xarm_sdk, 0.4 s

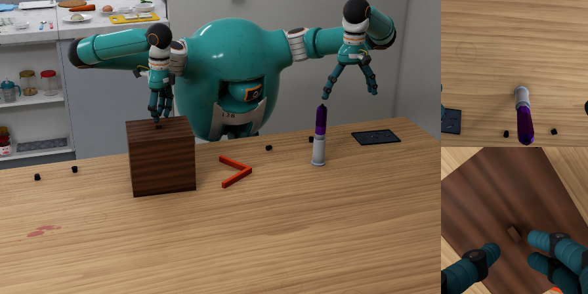R 406 -330 990, -4 -4 -100, -82 57 1, 25, tips 0 -22 146, 12 20 147, -12 20 147. L 541 205 1050, 0 1 -100, 0 -100 -1, 126, tips 0 75 145, 12 -74 147, -12 -74 147. Base. Camera 1937 -558 1650, -86 23 -45, 26 96 -1
right.set_servo_cartesian([405.5, -330.4, 989.8, 179.6, -3.3, -125.0])
right.set_gripper_position(167)
right.move_thumb(0.0, -21.9, 146.0)
right.move_index(11.5, 20.2, 146.7)
right.move_middle(-11.5, 19.5, 146.9)
left.set_servo_cartesian([540.8, 205.3, 1049.5, -179.7, -0.2, 0.1])
left.set_gripper_position(850)
left.move_thumb(0.0, 75.1, 145.4)
left.move_index(11.5, -74.1, 146.5)
left.move_middle(-11.5, -74.1, 146.5)
base.move(0.0, 0.0, 0.0)

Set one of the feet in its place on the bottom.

right.set_servo_cartesian([405.1, -333.4, 994.5, 179.6, -3.3, -125.0])
right.set_gripper_position(165)
right.move_thumb(0.0, -21.7, 146.0)
right.move_index(11.5, 20.6, 147.2)
right.move_middle(-11.5, 19.4, 146.9)
left.set_servo_cartesian([540.9, 205.3, 1049.4, -179.7, -0.2, 0.2])
